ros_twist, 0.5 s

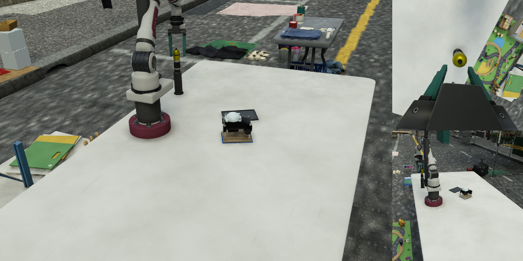R -69 407 952, 5 -15 -99, -95 -33 0, 52. Camera 815 -1242 1535, -39 79 -47, 91 42 -4

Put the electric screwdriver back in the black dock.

twist: {linear: {x: -0.017, y: 0.046, z: 0.053}, angular: {x: 0.00, y: 0.00, z: 0.00}}
gripper: {position: 0.052}
